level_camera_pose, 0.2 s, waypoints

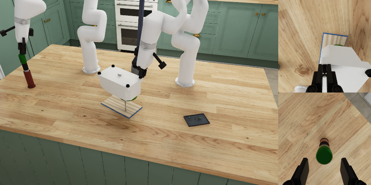R -676 556 1229, -24 96 -14, -51 0 86, 58. L 17 580 998, -15 98 9, -50 1 -87, 7. Camera 815, 0 58 82, 100 0 0
R331639557476596486449500586058 L504645500485598509450501413007

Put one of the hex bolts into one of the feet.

L505645499480597513450501413000
